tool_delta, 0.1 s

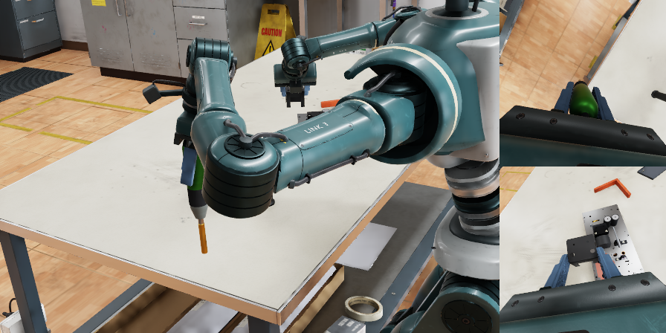R 87 577 1721, 1 71 71, 100 1 -3, 51. L -133 471 1004, -25 97 6, 24 0 97, 34. Base. Camera 776, -3 42 91, 100 7 0

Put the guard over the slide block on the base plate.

R500500499500500500491 L500500499500500500466 B500469501
